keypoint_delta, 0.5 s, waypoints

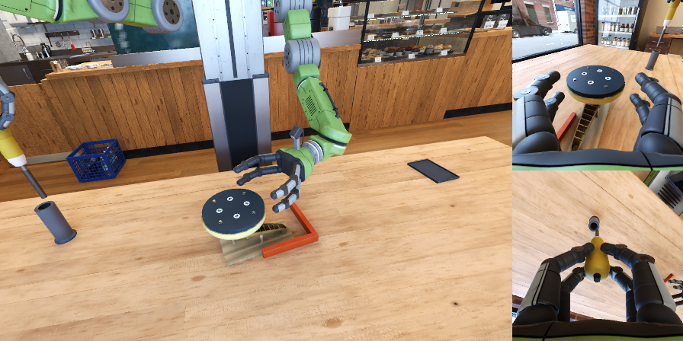R -505 130 428, 2 100 0, 76 -2 66, 8, tips 19 -12 145, 18 12 144, -18 11 144, -18 -12 144. L -18 303 417, -78 11 -61, -62 0 79, 110, tips 19 63 147, 18 -63 147, -18 -62 147, -18 62 147. Base. Camera 437, -4 53 85, 100 7 0

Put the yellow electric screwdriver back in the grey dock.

R483503505505500504494500493t497512494i504479489m504481490r504521489 L500500500503500497498500504t500500500i500499500m500500500r500500500 B500500500
